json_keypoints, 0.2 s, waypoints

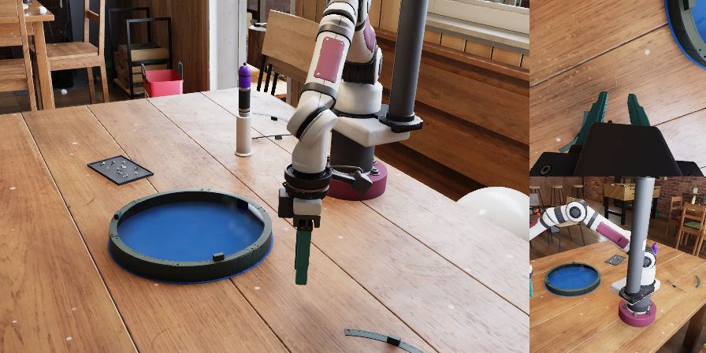R 351 353 72, 0 -1 -100, -48 -88 1, 30. Camera 787 1018 585, -44 -80 -41, -88 47 3
{"arm": {"points": [350.4, 354.1, 191.5, 363.0, 374.5, 71.3, 338.9, 330.7, 71.8]}}

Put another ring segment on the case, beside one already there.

{"arm": {"points": [334.0, 380.4, 189.8, 341.3, 403.9, 69.7, 328.5, 355.5, 69.9]}}
